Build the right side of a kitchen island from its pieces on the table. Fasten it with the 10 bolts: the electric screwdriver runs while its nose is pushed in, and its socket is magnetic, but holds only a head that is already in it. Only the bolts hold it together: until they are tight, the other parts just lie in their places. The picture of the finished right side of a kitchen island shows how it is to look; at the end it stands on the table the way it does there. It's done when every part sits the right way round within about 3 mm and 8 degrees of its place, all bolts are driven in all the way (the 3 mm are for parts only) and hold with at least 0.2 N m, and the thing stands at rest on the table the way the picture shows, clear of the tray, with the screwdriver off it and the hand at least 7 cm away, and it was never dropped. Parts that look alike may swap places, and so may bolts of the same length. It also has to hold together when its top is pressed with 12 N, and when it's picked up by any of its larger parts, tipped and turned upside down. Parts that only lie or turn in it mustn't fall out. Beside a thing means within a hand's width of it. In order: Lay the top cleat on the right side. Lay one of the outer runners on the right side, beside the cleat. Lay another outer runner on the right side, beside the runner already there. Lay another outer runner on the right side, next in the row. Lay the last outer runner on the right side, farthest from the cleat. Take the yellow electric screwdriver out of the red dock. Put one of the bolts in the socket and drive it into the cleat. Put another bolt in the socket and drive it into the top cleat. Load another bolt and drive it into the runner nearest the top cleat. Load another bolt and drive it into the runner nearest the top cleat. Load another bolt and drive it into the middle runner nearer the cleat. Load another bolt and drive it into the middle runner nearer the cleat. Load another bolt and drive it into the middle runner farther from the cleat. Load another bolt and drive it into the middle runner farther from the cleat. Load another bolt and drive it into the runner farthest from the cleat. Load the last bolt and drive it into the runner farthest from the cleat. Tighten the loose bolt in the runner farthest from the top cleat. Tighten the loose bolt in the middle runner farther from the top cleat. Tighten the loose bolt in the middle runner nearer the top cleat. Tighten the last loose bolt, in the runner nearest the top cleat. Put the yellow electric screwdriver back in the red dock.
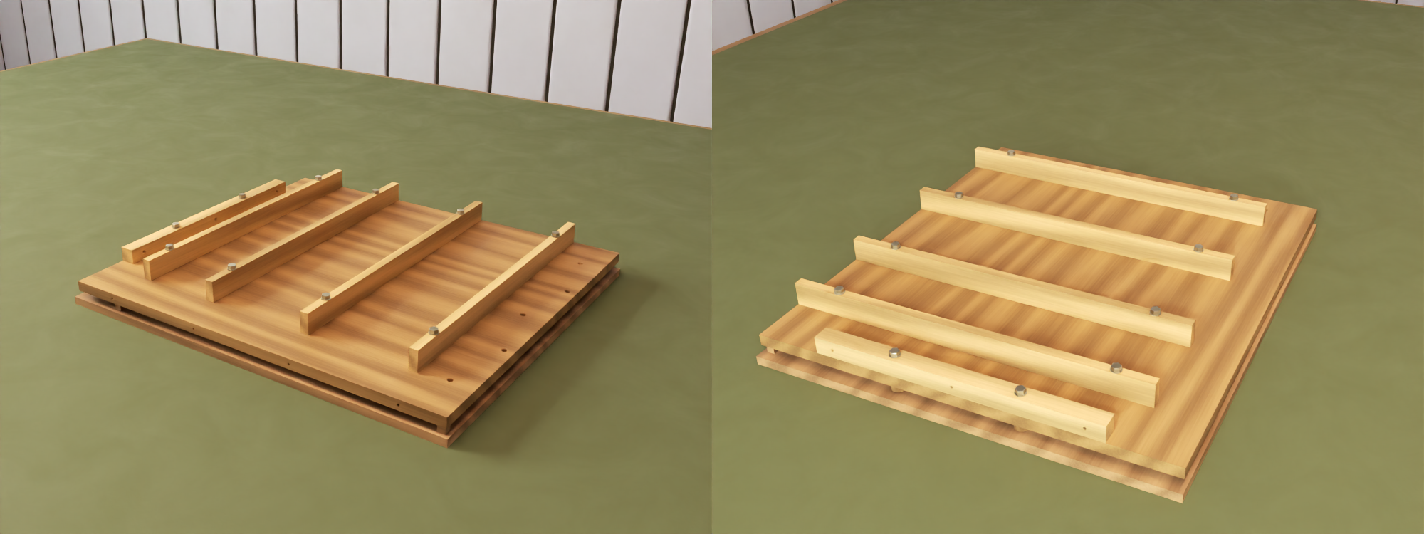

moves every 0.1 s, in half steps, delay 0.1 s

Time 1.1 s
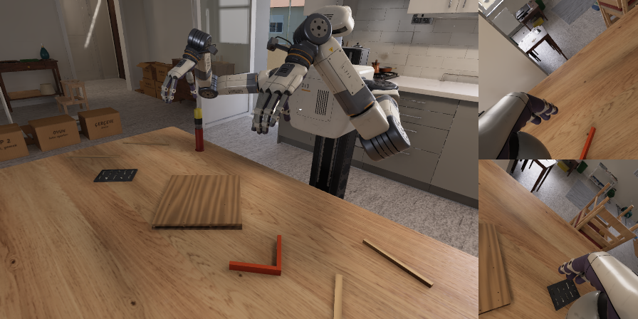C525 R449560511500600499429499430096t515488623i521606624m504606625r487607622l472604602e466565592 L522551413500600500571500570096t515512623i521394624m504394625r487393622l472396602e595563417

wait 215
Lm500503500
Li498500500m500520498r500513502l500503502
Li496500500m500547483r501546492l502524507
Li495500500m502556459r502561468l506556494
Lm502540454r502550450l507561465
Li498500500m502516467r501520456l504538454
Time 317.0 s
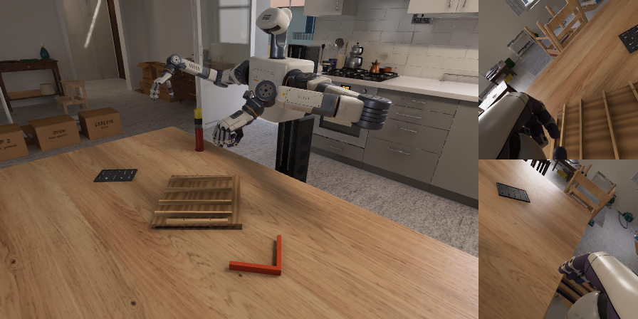C525 R396590649501599488437492423096t515488623i521606624m504606625r488607622l473602604e475575712 L487591465483598494591518536003t518466606i518440608m506456575r490460566l479461559e594556460

B512450460
B512457465
B509472477
hold
hold
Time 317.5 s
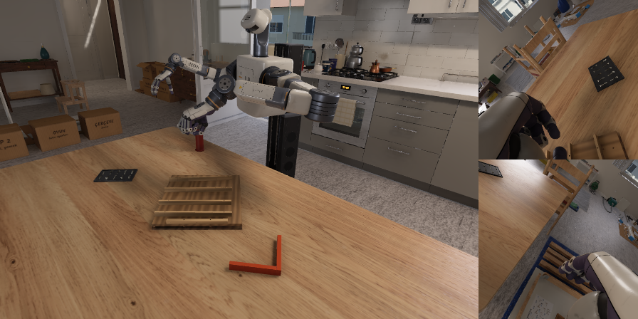C525 R386593684501599487428491431096t515488623i521606624m504606625r488607622l473601604e474575733 L456591491483599495595517526003t518466606i518440608m506456575r490460566l479461559e566556470

hold
hold
hold
hold
hold
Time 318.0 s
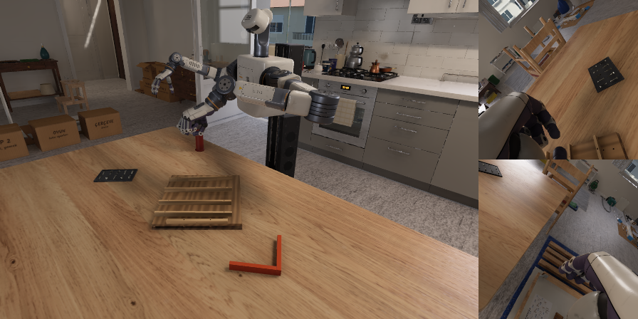C525 R387592682500599488429492431096t515488623i521606624m504606625r488607622l473602604e474575732 L458591490483598496595518526003t518466606i518440608m506456575r490460566l479461559e567556469

hold
hold
hold
hold
hold
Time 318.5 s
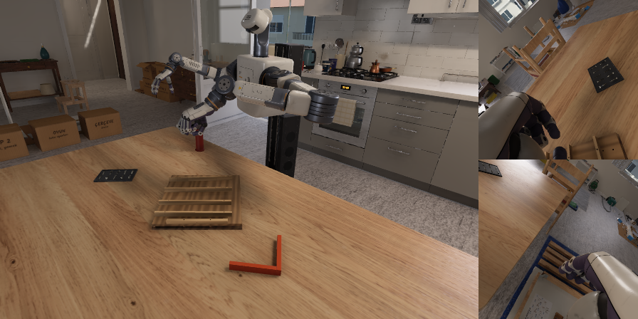C525 R387592682500599488429492431096t515488623i521606624m504606625r488607622l473602604e474575732 L458591490483598496595518526003t518466606i518440608m506456575r490460566l479461559e567556469

hold
R505500494497500497500
R515502478491498491500
R526504457482494483500
R541506435472492474500
R548508421466492469500
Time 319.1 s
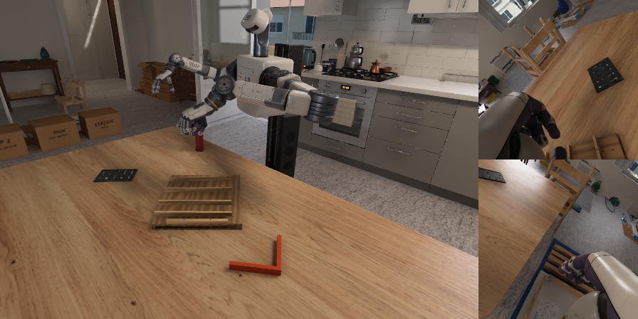C525 R391592677508598480430491430096t515488623i521606624m504606625r488607622l473602604e473575732 L458591490483598496595518526003t518466606i518440608m506456575r490460566l479461559e567556469

R550508415463492465500
R551508413463490465500e494496499
R551508413463490465500
R555512411461490464500
R555512409461492464500
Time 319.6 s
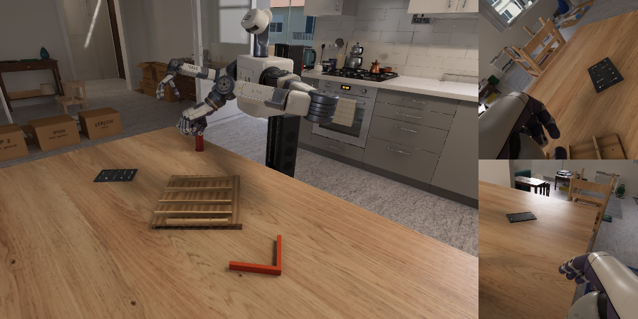C525 R404594655537581455433490427096t515488623i521606624m504606625r488607622l473601604e472575732 L458591490483598496595518526003t518466606i518440608m506456575r490460566l479461559e567556469

R555514409461490464500e489504495
R555514409463490465500
R555512409463492465500e484520488
R554510408461492464500e488558474
R554510408461492464500
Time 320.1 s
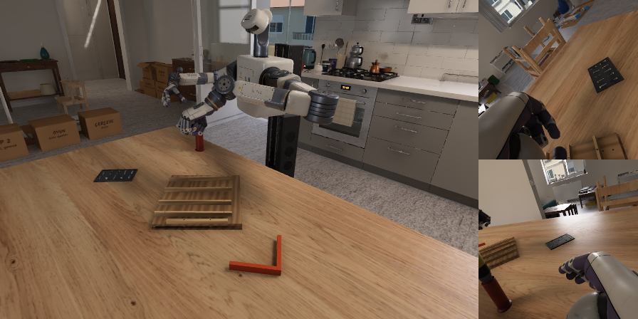C525 R419595633561550438435486425096t515488623i521606624m504606625r488607622l473602604e469580729 L458591490483598496595518526003t518466606i518440608m506456575r490460566l479461559e567557469

R555512404461490464500
R559514402463490465500
R560512400463490465500
R559510402463492465500
R556510407465492466500e532618411
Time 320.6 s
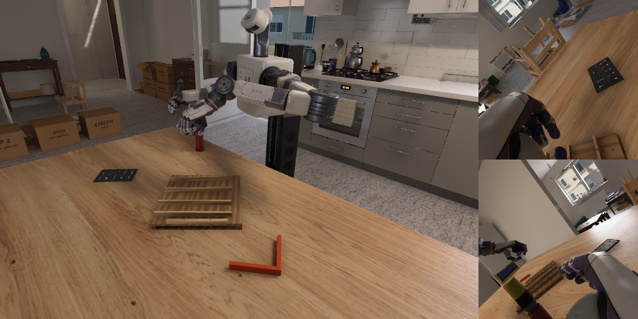C525 R433597609575510435437482425096t515488623i521606624m504606625r488607622l473602604e469604715 L458591490483598496595518526003t518466606i518440608m506456575r490460566l479461559e567556469

R549510417468492470500
R537508438476494476500
R525506461485496484500
R513504482
hold
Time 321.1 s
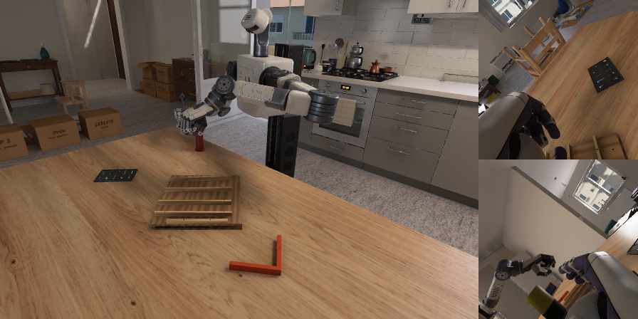C525 R442597594578480440437479425096t515488623i521606624m504606625r488607622l473601604e475621700 L458591490483598496595518526003t518466606i518440608m506456575r490460566l479461559e567556469

hold
hold
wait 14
R501498498
R507492481
R517484459498502499500
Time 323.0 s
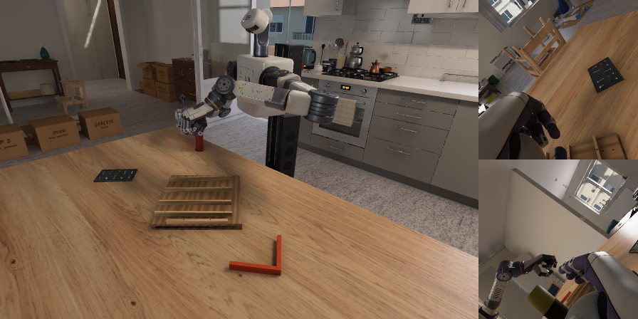C525 R443597593578480440437479425096t515488623i521606624m504606625r488607622l473602604e474621700 L458591490483598496595518526003t518466606i518440608m506456575r490460566l479461559e567556469

R534476436
R550472422
R563476421e486516467
R567486432
R564496448
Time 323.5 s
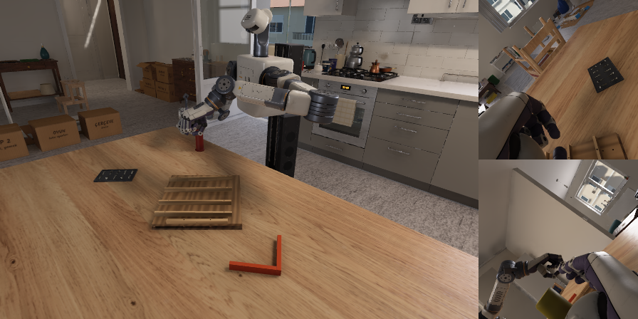C525 R453592578577479440436479426096t515488623i521606624m504606625r488607622l473602604e472625692 L458591490483598496595518526003t518466606i518440608m506456575r490460566l479461559e567556469

R553500461
R545502470
R536502475
R523500484
hold
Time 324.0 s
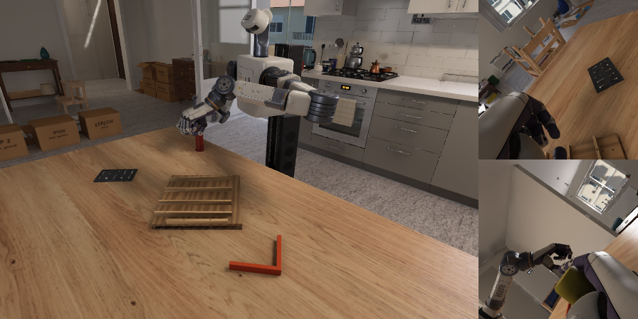C525 R464592569577479440436479426096t515488623i521606624m504606625r488607622l473602604e474628688 L458591490483598496595518526003t518466606i518440608m506456575r490460566l479461559e567556469

R503500499
hold
Rl499503498
Rl499504498
Rt505502501i500498501l500502499
Rt529519502i501491501m500496499r500498500
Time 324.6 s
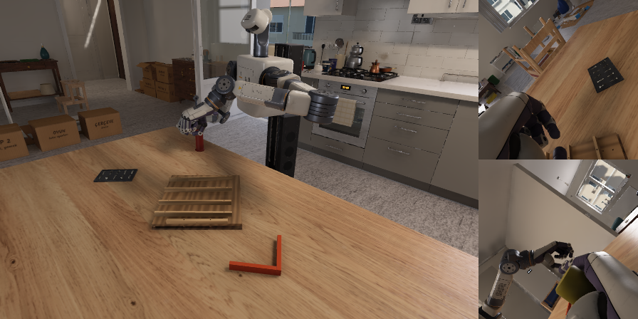C525 R465592569577480440436479426096t516488623i521606624m504606625r488607622l472604603e474627689 L458591490483598496595518526003t518466606i518440608m506456575r490460566l479461559e567556469

Rt554551492i501481494m501490496r499489498l500493503
Rt553579471i502477484m501485492r499479492l498480502
Rt523587457i502486483m501483487r499479488l497467493
Rt501559466i501495487r500486488l497475487
Rt489531480l498487487
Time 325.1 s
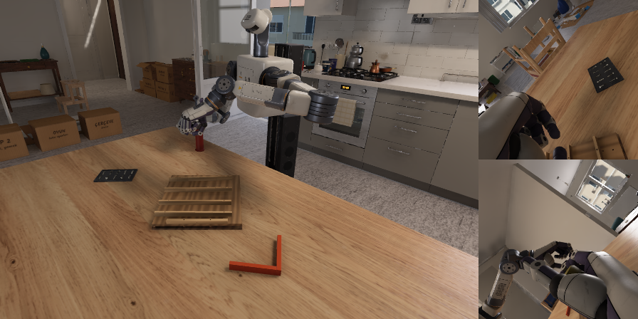C525 R465592569577480440436479426000t574584587i523580608m505585612r487582610l470571598e474627689 L458591490483598496595518526003t518466606i518440608m506456575r490460566l479461559e567556469

Rt491511494i500500497r500497496l498498493
Rt494505498r500498498l498499497
Rt497502499i500491495m500489495r500488493l500492495
Ri499487493m500485492r500486492l501489493
Ri499488492m500486492r501487492l502490493
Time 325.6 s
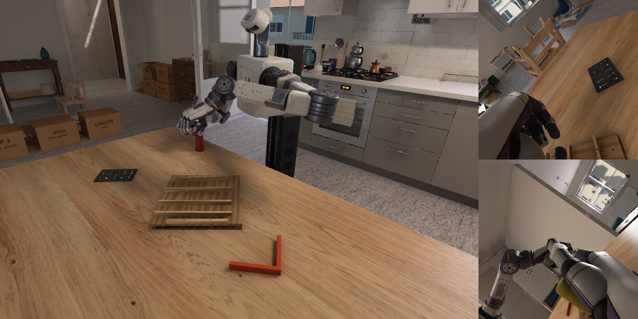C525 R465592569577480440436479426000t564595580i523572601m505575606r487570601l469562587e474627689 L458591490483598496595518526003t518466606i518440608m506456575r490460566l479461559e567556469

Ri500489491m500488491r501489491l501492492
Ri500491491m500490490r501490490l500497497
Ri500501501m500491489r500492489l500501501
Rm500492489r500493489
Rm500493489
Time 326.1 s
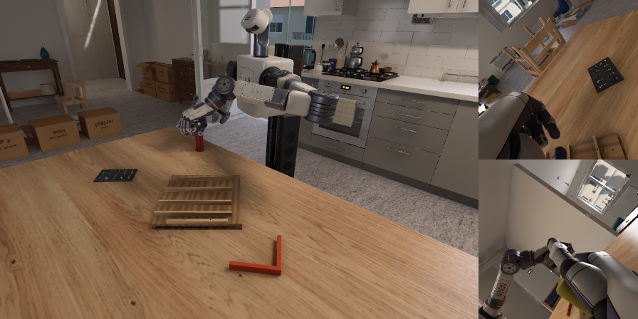C525 R465592568577479440436479426000t565595580i522566597m505559592r488556588l470558584e474628688 L458591490483598496595518526003t518466606i518440608m506456575r490460566l479461559e567556469

Ri500498498m500499499r500499499l500498498
Rm500498498r500499498
Ri500496497m500498497r500498497
Ri500496496l500498498
Ri500495496m500497495l500497497
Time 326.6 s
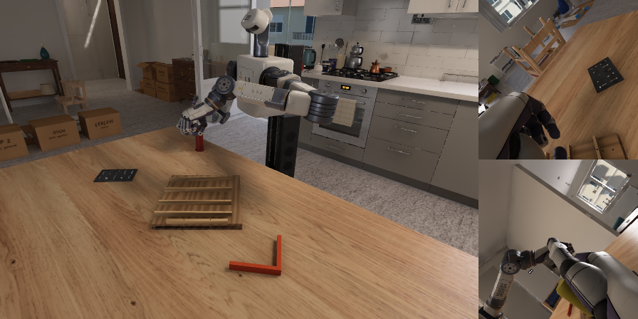C525 R465592568577479440437479426000t566595580i522564595m505558591r487554587l470556582e474628688 L458591489483598496595518526003t518466606i518440608m506456575r490460566l479461559e567556469

Ri500495495r501498496
hold
Rm500497496
hold
Rr500498497
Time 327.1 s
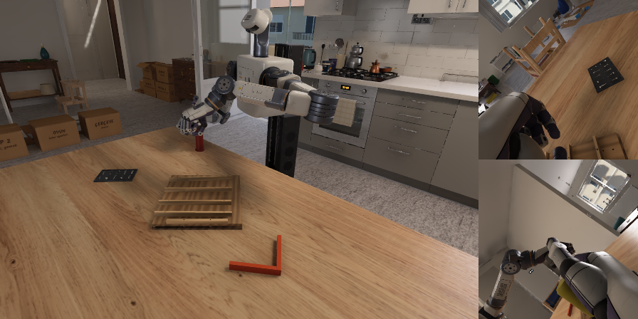C525 R465592568577479440437478426000t566595580i522562594m505557590r488554586l470554581e474628688 L458591489483598496595518526003t518466606i518440608m506456575r490460566l479461559e567556469

hold
hold
hold
Rm500497496
Rr500498496
hold
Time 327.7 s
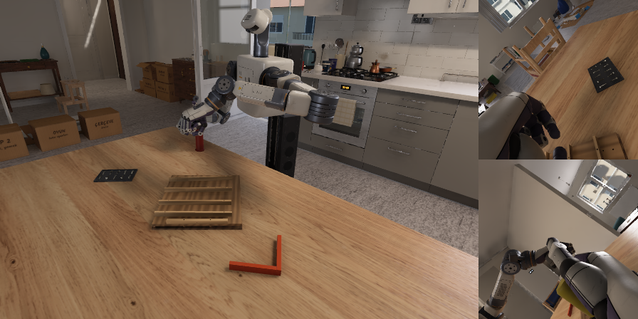C525 R465592568577479440437478426000t566595580i522562594m505556590r488553586l470554581e474628688 L458591489483598496595518526003t518466606i518440608m506456575r490460566l479461559e567556469

hold
hold
hold
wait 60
R498494504 L495502502
R498478499 L480508504501498498500
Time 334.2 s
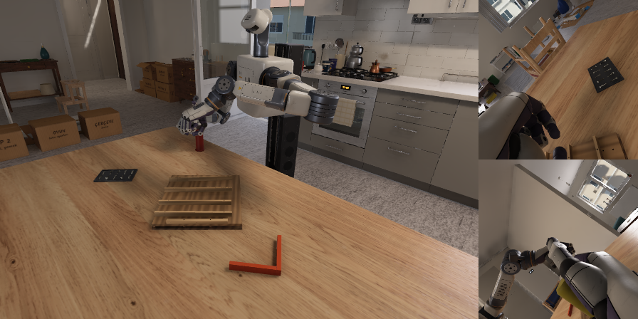C525 R465591568577479440437478426000t566595580i522562594m505556590r488553586l470554581e474628688 L458591489483598496595518526003t518466606i518440608m506456575r490460566l479461559e567556469

R498454499r500498496 L464516507501496498500
R498424499i500497496m500498495l501499498 L447524511502494496500
R498406499r500498496e414452511 L436528510502492496500
R501398498i500497496m500498495 L430530509503492495500
R496400500i500497496m500498495l500499499 L427532510500492496500
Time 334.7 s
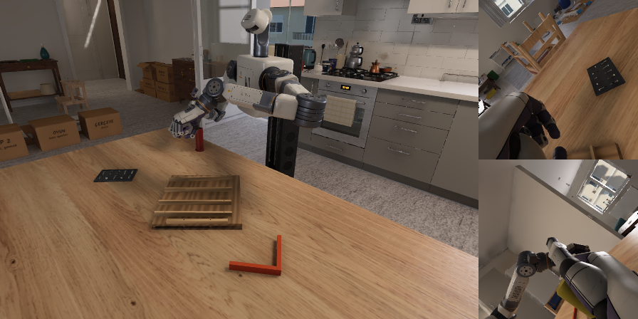C525 R465577568577479440436479426000t566595580i522561593m505555590r488551585l471553580e459620689 L447596491486599497594515530003t518466606i518440608m506456575r490460566l479461559e551561467

R489402504500502500500r500498496 L425532514500492496500
R465420508498504495500i500497496m500498495 L424532516500492496500
R430460514496508489500l500499498 L424532516503490495500
R399498519494510484500i500497496m500498495r500498496 L425534514503490495500
R386516522492512479500 L424534516502490496500e417514521
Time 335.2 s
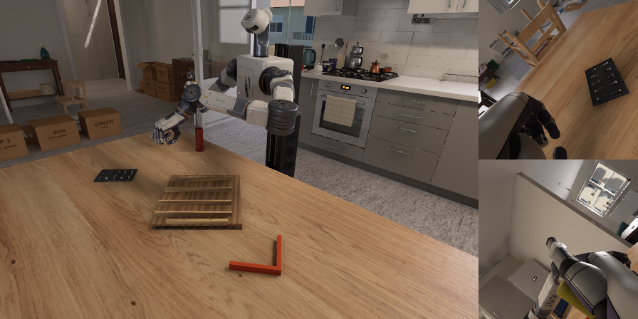C525 R456559569574474438433481428000t567594579i522560593m505554589r488550585l471553580e450614689 L429604494491600497592510537003t518466606i518440608m506456575r490460566l479461559e530567470

R388520523492512479500i500497496m500498495l500499499e542540486 L424534516502492496500
R391520520492512479500 L424532516502492496500
R392520518492512479500i500497496m500498495 L425532514502492496500
R389520517492512479500r500498496l500499498 L426532512500492496500
R388520519494512480500i500497496m500498495e503510475 L426534512500492496500
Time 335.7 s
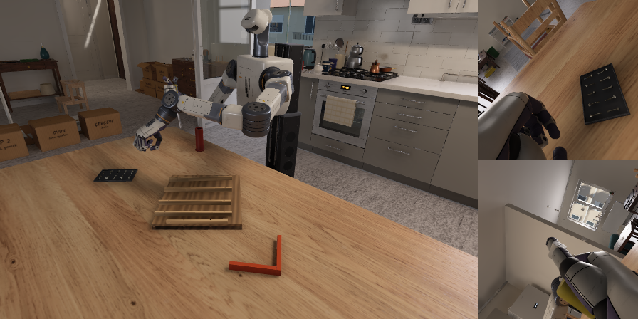C525 R429564574561457433424490436000t567594579i522560593m505553589r488550585l471552580e458622684 L411612498495600499590505544003t518466606i518440608m506456575r490460566l479461559e510570477

R386518522494512480500 L425534514502490496500
R388516523494512480500i500497496m500498495 L428532513502490496500
R386518522492512479500l500499499 L435530512502492496500
R388518519492512479500e487510457 L446522508502494496500
R390520518494512480500m500498495r500498496 L461514504
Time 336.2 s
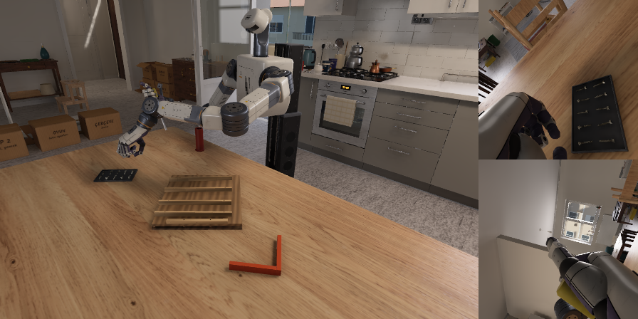C525 R400568579546444431417500444000t567594579i522559593m505553589r488549584l471551579e456624676 L394620501499600500587501550003t518466606i518440608m506456575r490460566l479461559e494573488

R390518519494512480500i500497495l500499498 L475508502500498500500e476496520
R391520522492512479500
R391518522493512477500r500498495e468482474 L496500500
R391518522493512477500
R389516521495512478500
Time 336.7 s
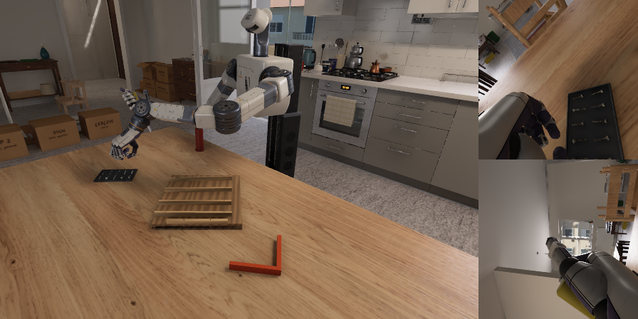C525 R373573584529433432413512452000t567594579i522559593m505552589r488548584l470551579e449621668 L390621501500600500586500551003t518466606i518440608m506456575r490460566l479461559e491573490

R391518522493512477500i500497495
R393518521493512477500
R395518517493514477500e457466465
R395522509494516475500m500498495
R394530495492518470500
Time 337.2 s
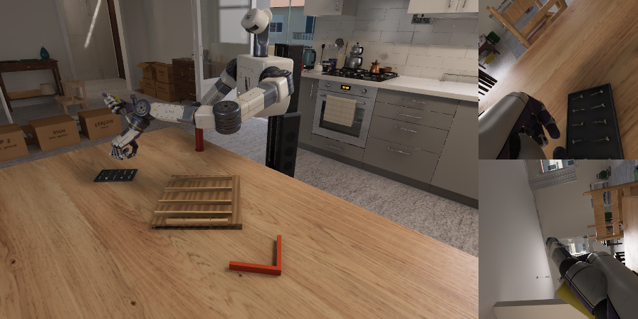C525 R346578589509425434412525459000t567594579i522558593m505552589r488548584l470551579e439614658 L389621501500600500586500551003t518466606i518440608m506456575r490460566l479461559e491573490

R412540470489518466500
R443548436487520461500m500498494l501499498
R482552410487520461500
R515550397490520465500
R535546400492516470500i500497495
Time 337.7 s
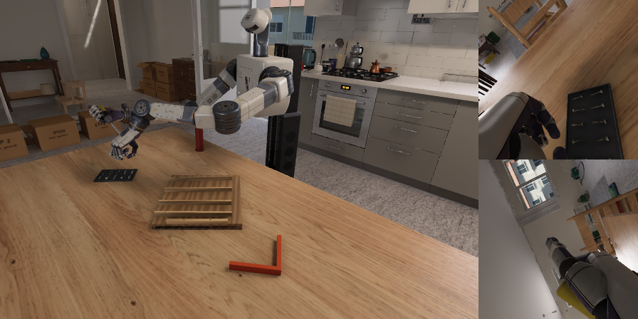C525 R330589578478421443417546468000t567594579i522558593m505551589r488548584l471550578e440613639 L389621501500600500586500551003t518466606i518440608m506456575r490460566l479461559e491573490

R544542399492514474500e558530421
R540536413492512479500
R532526431494508484500e538508442
R520516456497506488500
R509506480
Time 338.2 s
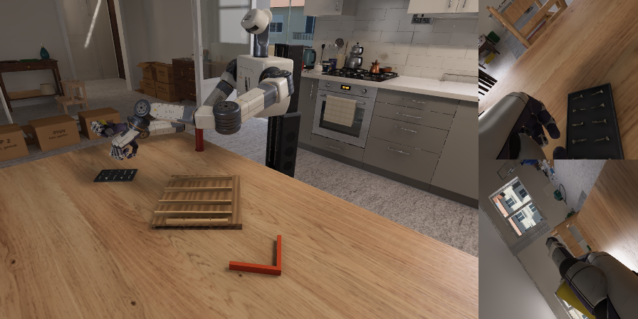C525 R338598558459424450423558473000t567594579i522558593m505551589r488547584l471550578e451617623 L389621501500600500586500551003t518466606i518440608m506456575r490460566l479461559e491573490

hold
R501496498
hold
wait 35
R503498499 L499502502500502500500
R509498491499496497500e494502513 L489512506499512502500
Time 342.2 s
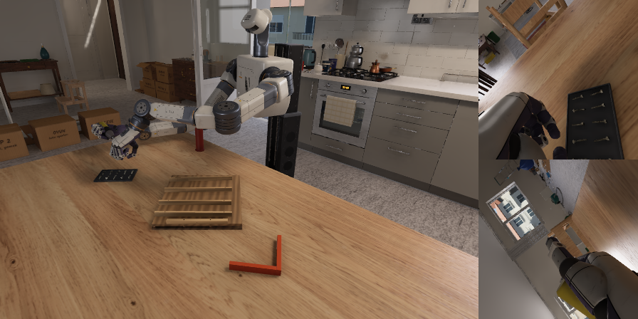C525 R339598556457424451424560474000t567594579i522558593m505551589r488547584l471550578e451617622 L389621501500600500586500551003t518466606i518440608m506456575r490460566l479461559e491573490

R516498479499490497500 L476528513498528504500
R524500467501486498500 L460544519499544506500
R527500460500482500500e490500517 L452554522498554508500
R528500458500482500500 L449558525498556508500
R524500463500484500500 L453558525498552508500
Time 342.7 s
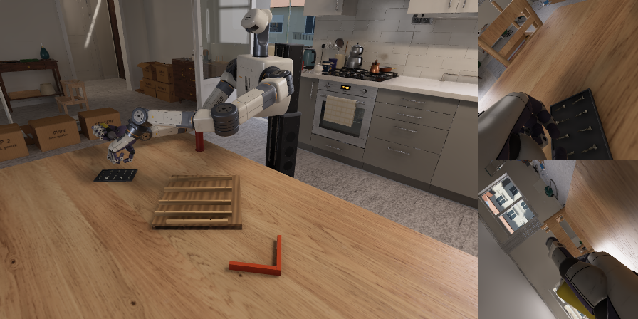C525 R344598549462424447427560466000t567594579i522558593m505551589r488547584l471550578e450617626 L381630505496600500597504523003t518466606i518440608m506456575r490460566l479461559e488578495

R521500470500488500500 L467554518499536506500
R515496478500490500500 L484546506500518504500
R509496486 L496526500
hold
L499500502499500502500
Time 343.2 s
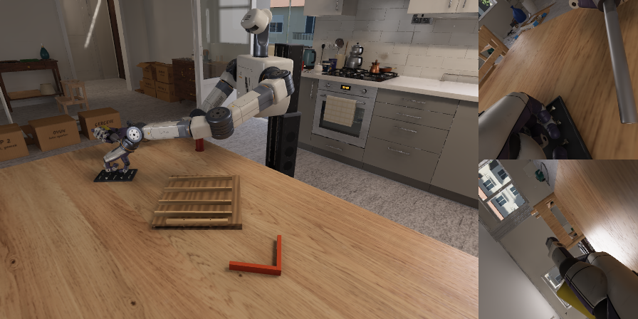C525 R348599544466424444430560461000t567594579i522558593m505551589r488547584l471550578e449616626 L376640507493600500600507502003t518466606i518440608m506456575r490460566l479461559e484582501

hold
L500500500
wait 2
L502500501
L502502501
L500504500
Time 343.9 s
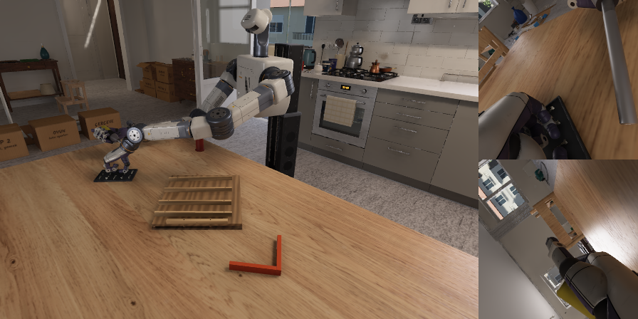C525 R348599544466424444430560461000t567594579i522558593m505551589r488547584l471550578e449616626 L376641508493600500600507502003t518466606i518440608m506456575r490460566l479461559e485582501

L500504500
L500504500
Lt500498499i500502499m500500499
Lt500496498i500504498m500500497r500500498l500500499
L502504501t501494498i501506497r500500497l500500497
Lm500500497
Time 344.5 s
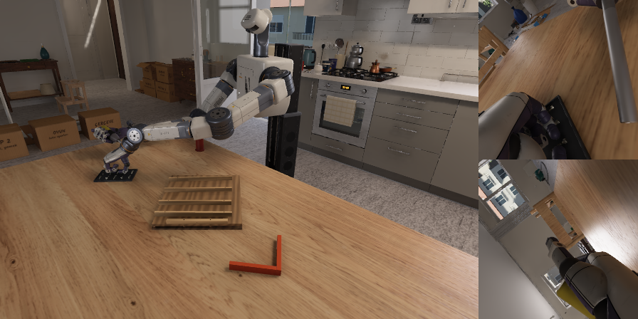C525 R348599544466424444430560461000t567594579i522558593m505551589r488547584l471550578e449616626 L376641507493600500600507502000t517463605i518442607m507456573r490460565l479461559e484582502

Lt501496499m500500497r500500497l501500497
Li500502500m500500497r500500497l501499498
L500502500t500500501i500500501m500500497l500499498
L500504500m500500497r500500497l500500498
Lt500498500i500501501m500500497r500499498l500500498
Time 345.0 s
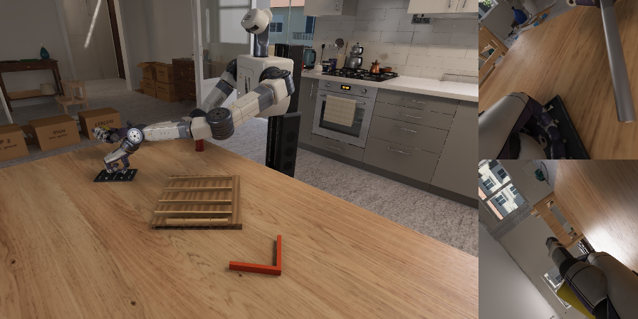C525 R348599544466424444430560461000t567594579i522558593m505551589r488547584l471550578e449616626 L376641507493600500600507502000t518460605i519445606m507456568r490460561l479460555e484582502

L500502500t500499500m500500497l500499498
Lt499504502i499497502m500500507r500500506l500501506
L500500500l500501506
Lt499505502
Lt500504502
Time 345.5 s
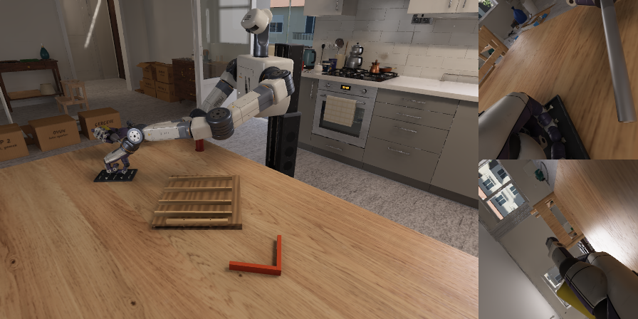C525 R348599544466424444430560461000t567594579i522558593m505551589r488547584l471550578e449616626 L376641508493600500600507502000t517462606i519443608m507457572r491460565l479461558e484582502

Li500499501m499500501r500500501l500500501
Lt500503502
Li500499500
Lt500497501i500505500
Lt500496500
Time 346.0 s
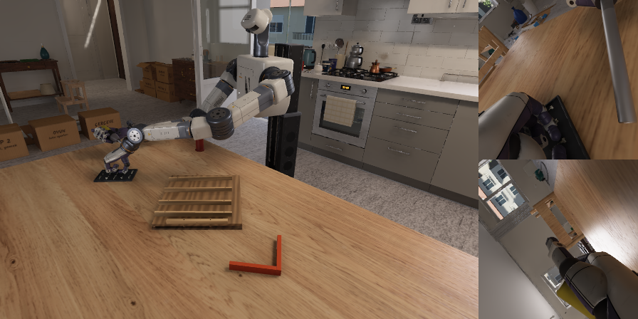C525 R348599544466424444430560461000t567594579i522558593m505551589r488547584l471550578e449616626 L376641508493600500600507502000t517464606i519442608m506457574r491460566l479461560e484582502

Lt500496500
L500498500t500496500i500504500
L500504500t500501500i500501500
Lt501499498i501503498l500500499
Lt501498498i501504497m500500497r500500497l500500498
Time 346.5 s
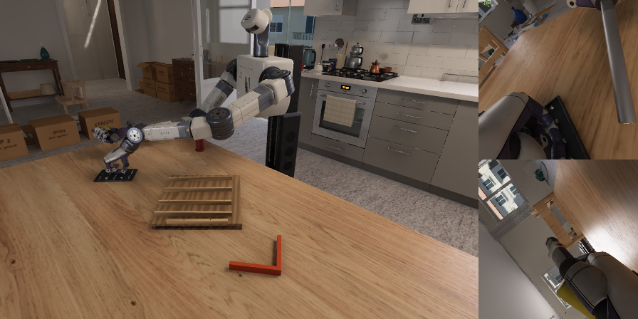C525 R348599544466424444430560461000t567594579i522558593m505551589r488547584l471550578e449616626 L376641508492600500600508502000t517460607i519447608m506457574r491460566l479461560e484582502

Ll500500497
Lm501500497
Lm500500497r500500497l501500498
Lm500500497l500499498
Lr499499498
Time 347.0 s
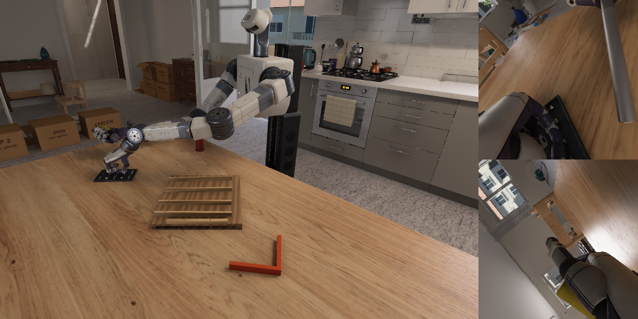C525 R348599544466424444430560461000t567594579i522558593m505551589r488547584l471550578e449616626 L376641508493600500600507502000t518460606i519447608m506457569r491460562l479461556e484582502

Le504524511
Lm500499499r499499499l500500499
Lr500499499
hold
hold
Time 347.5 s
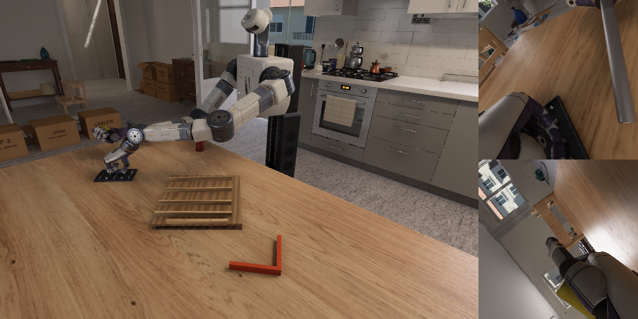C525 R348599544466424444430560461000t567594579i522558593m505551589r488547584l471550578e449616626 L376641508493600500600507502000t518460606i519447608m506456567r490459560l478460554e485585503

hold
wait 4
L501500498
L501492498
L503484499500496500500
L508478502503490503500
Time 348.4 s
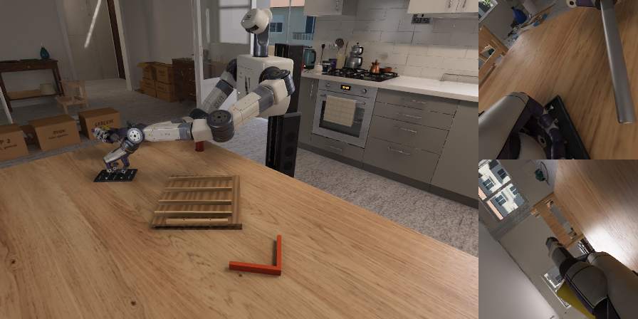C525 R348599544466424444430560461000t567594579i522558593m505551589r488547584l471550578e449616626 L376640507493600500600507503000t518460606i519448608m506456567r490459560l478460554e485585502

L518476508507480510500t500497498
L529478518511468514500
L536478523514456517500t501496498i501504498m500500499r500500499l500499499
L540478527517450521500t501495498i501505497m500500498r500499498
L542478528517448521500m500500497l500499498
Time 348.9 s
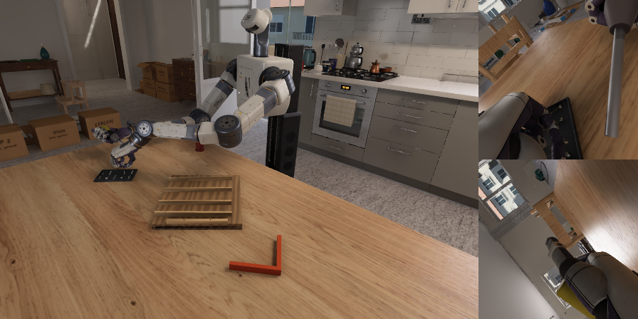C525 R348599544467424444430560461000t567594579i522558593m505551589r488547584l471550578e449616626 L382635512481598505594517531000t518460606i520448608m506456566r490458559l478459553e495590495

L544480529519446522500i501506497r500499498
L543480531519446522500m500499498r500499498l500499498e531544505
L543482531517446521500
L543480531517446521500t500494497
L543482531517448521500m500500499
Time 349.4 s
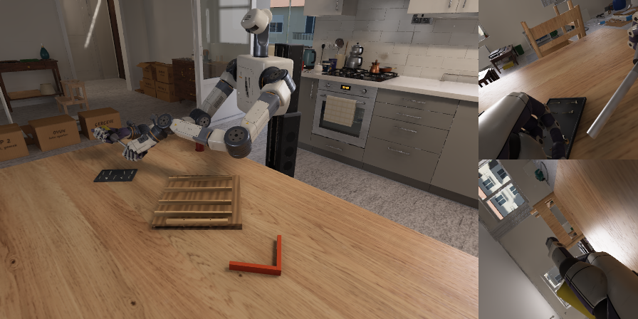C525 R348599544467424444430560461000t567594579i522558593m505551589r488547584l471550578e449616626 L392629519460592506567525570000t518460606i520448608m506455563r490457556l478458551e502601497

L533482529515452520500
L516484527511464514500
L499486526507476508500
L489492519
L488496512
